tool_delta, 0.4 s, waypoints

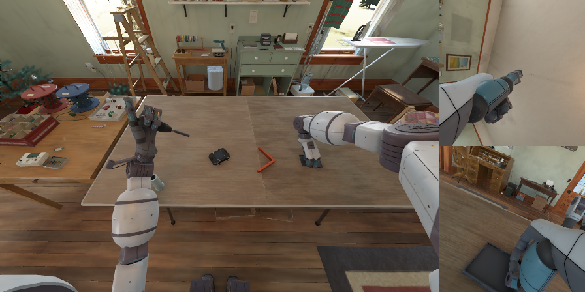R 523 731 472, 19 98 -11, -1 -10 -99, 0, tips 25 50 131, 28 67 133, 9 55 79. L -185 272 333, 64 -71 -29, 4 41 -91, 0, tips 87 -116 98, 31 -58 101, 7 -53 93. Base. Head 0 50. Camera 1491, 0 77 64, 100 0 0

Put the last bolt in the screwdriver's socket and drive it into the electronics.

R500500503500500500500t500502500i500498500m500500502 L500500501500500500500t496498501i500501495m500499496 B500500500 E500501
